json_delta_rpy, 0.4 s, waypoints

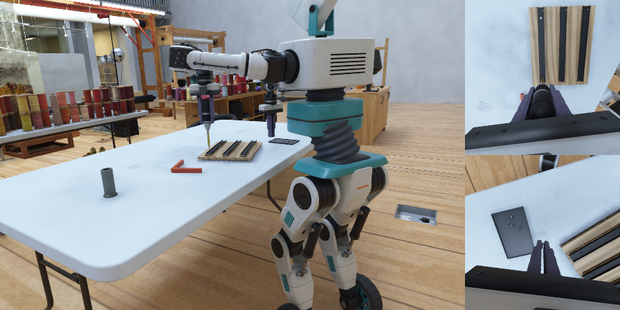R 510 -71 54, 0 0 -100, -10 99 0, 6. L 452 323 183, 0 0 -100, -58 -82 0, 37. Base. Camera -877 878 409, 86 -44 -26, -47 -88 -5

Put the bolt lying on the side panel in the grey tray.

{"right": {"position": {"x": 14.9, "y": -36.1, "z": 0.0}, "rotation": {"roll": -0.4, "pitch": -0.1, "yaw": -15.9}, "grip": 0.00}, "left": {"position": {"x": 0.5, "y": -0.8, "z": 1.2}, "grip": 0.08}, "base": {"forward": -0.2, "left": 0.0, "turn_left": 0.0}}
